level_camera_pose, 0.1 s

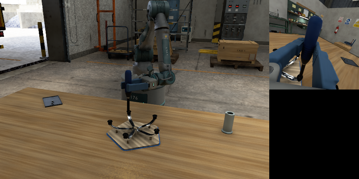R -45 314 934, -85 0 -53, -53 1 85, 28. Base. Camera 1265, 0 34 94, 100 -1 0
R489579483415500447447501585028 B500500500

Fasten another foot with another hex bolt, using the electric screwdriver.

R489580484415500447447501585000
